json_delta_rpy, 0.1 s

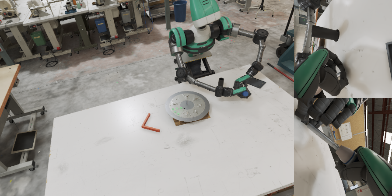R 701 84 43, 61 53 -59, -17 81 56, 0, tips 35 64 103, 20 37 69, 5 36 69, -9 32 64, -22 30 62. L 568 100 0, 47 -24 -85, 46 89 0, 0, tips 18 -39 106, 19 -52 108, 7 -45 62, -10 -43 56, -22 -42 51. Base. Camera 1562 -770 1064, -75 12 -66, 26 96 -13

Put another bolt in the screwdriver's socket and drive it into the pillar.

{"right": {"position": {"x": -1.4, "y": 0.8, "z": -0.5}, "rotation": {"roll": -0.1, "pitch": -0.2, "yaw": 0.0}}}
